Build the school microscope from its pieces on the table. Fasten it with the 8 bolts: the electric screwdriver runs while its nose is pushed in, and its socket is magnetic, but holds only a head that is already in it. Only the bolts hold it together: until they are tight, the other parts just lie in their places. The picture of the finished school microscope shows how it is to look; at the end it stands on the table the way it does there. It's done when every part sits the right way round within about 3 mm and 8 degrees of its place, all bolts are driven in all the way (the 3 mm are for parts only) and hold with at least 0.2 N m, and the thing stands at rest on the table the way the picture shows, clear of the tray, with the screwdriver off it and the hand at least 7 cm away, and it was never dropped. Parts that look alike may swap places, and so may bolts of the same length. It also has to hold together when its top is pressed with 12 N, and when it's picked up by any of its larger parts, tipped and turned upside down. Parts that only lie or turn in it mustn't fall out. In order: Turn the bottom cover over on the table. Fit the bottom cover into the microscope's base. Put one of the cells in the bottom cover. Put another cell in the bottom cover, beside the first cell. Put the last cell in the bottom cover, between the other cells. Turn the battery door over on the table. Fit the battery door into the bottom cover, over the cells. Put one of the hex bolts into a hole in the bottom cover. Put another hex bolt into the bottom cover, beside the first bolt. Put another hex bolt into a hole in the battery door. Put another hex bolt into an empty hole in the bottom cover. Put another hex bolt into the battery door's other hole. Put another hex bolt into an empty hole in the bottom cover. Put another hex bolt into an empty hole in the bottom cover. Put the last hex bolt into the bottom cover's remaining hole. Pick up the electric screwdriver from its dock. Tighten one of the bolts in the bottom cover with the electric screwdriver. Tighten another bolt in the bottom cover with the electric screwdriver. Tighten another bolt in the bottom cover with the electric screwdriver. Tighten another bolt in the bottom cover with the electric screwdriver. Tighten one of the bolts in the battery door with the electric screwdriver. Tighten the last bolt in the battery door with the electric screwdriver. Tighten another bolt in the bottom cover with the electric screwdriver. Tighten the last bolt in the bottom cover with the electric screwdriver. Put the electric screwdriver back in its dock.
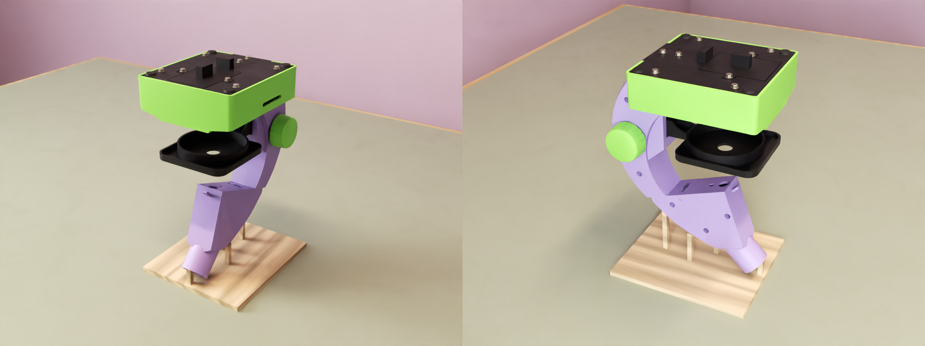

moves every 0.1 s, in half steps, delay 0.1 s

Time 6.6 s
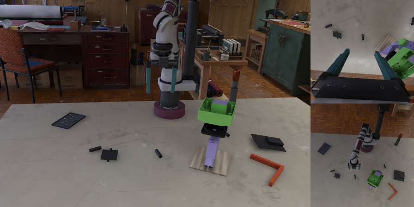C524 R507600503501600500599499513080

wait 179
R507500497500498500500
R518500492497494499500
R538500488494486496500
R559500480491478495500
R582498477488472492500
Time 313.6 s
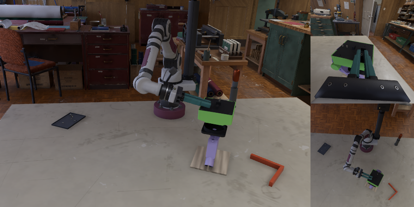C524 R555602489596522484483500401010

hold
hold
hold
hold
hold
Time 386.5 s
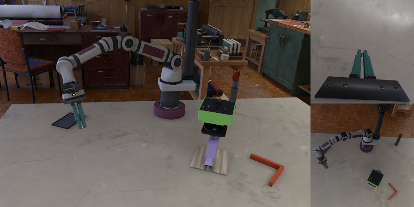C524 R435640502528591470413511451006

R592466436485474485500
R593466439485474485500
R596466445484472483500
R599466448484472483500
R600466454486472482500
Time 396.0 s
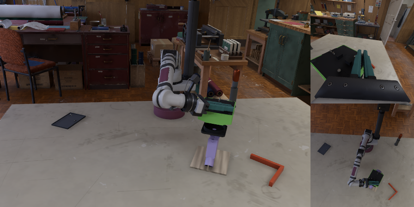C524 R571601481595521521522500402006

hold
hold
R503500501
R502502504
hold
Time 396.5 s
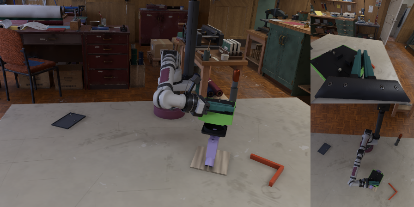C524 R572601481595521521522500402006

R500502504
R499504503
R497502503
hold
R496502502
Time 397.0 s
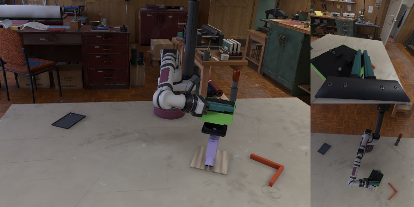C524 R572601481596521521521500402006

R496504502
R496504502
R496502502
R496502500
hold
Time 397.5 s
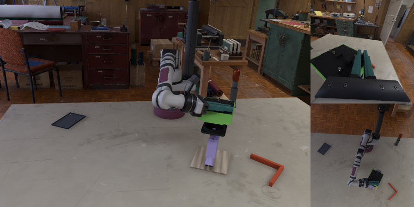C524 R571601481596521521521500402006

R497504499
R499504498
R499502498
R501502497
hold
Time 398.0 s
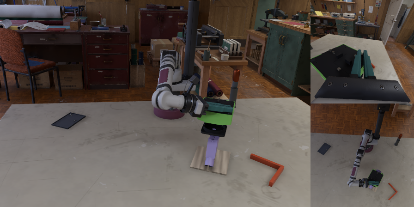C524 R571601481595521521522500402006

R501502497
R501500497
R502502499
R502502499
R503502501
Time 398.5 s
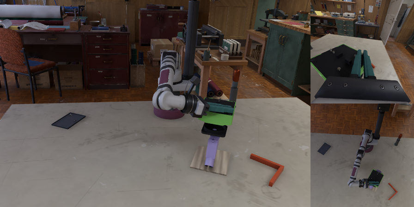C524 R572602480595521521522501402006

R499502503
R498502505
hold
R499504503
hold
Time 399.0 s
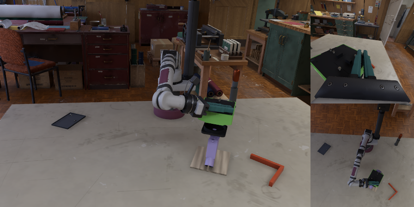C524 R572602481596521521521500402006

hold
hold
R499502503501500502514
R499502503501500502504
hold
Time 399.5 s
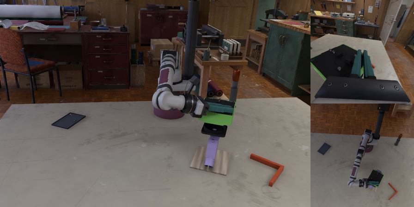C524 R571602481596521520521500402010

hold
R501502502
hold
hold
hold
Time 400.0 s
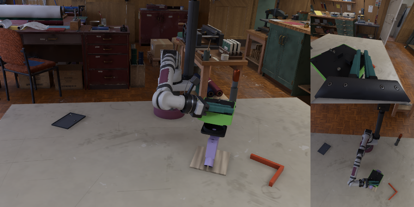C524 R571602481596521521521500402010

hold
hold
hold
hold
hold
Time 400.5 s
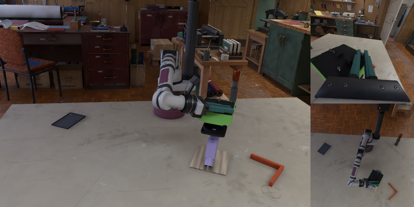C524 R571602481595521521521500402010

hold
hold
hold
hold
hold
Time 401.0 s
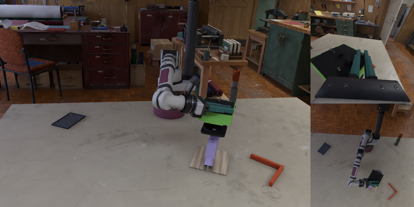C524 R571602481595521521521500402010

hold
hold
hold
hold
hold
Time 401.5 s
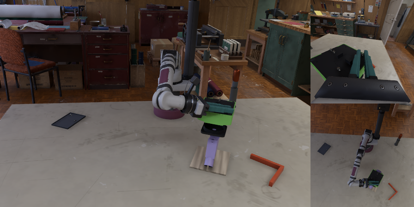C524 R571602481595521521521500402010

hold
hold
hold
hold
hold
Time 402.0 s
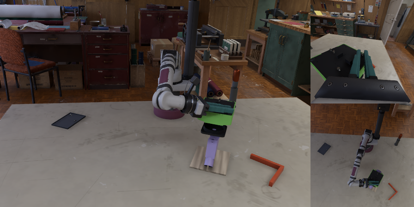C524 R571602481595521521521500402010

hold
hold
hold
hold
hold
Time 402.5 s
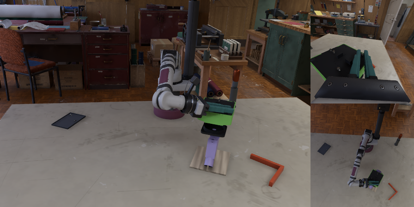C524 R571602481596521521521500402010

hold
hold
hold
hold
hold
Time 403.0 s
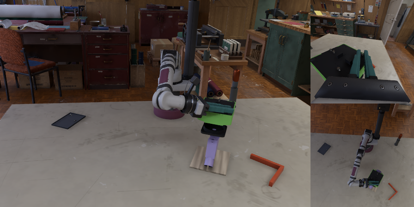C524 R571602481596521521521500402010

hold
hold
hold
hold
hold
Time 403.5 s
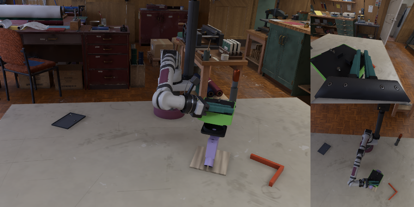C524 R571602481596521521521500402010

hold
hold
hold
hold
hold
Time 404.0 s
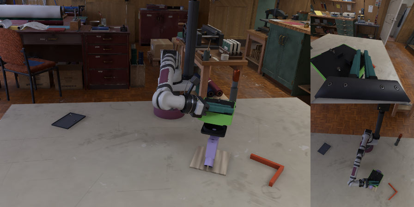C524 R571602481596521521521500402010

hold
hold
hold
hold
hold
hold
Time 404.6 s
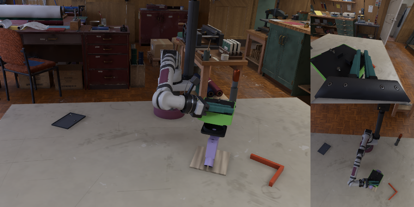C524 R571602481595521521521500402010

hold
hold
hold
hold
hold
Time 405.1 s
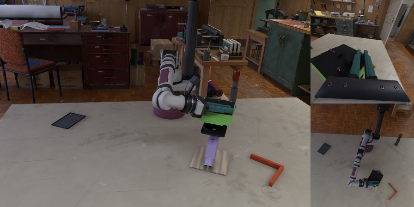C524 R571602481595521521521500402010

hold
hold
hold
hold
hold
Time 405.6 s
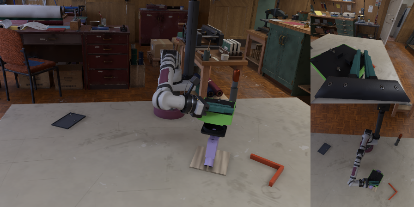C524 R571602481595521521521500402010

hold
hold
hold
hold
hold
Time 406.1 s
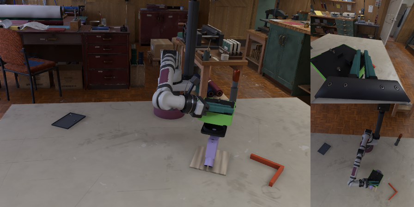C524 R571602481595521521521500402010

hold
hold
hold
hold
hold
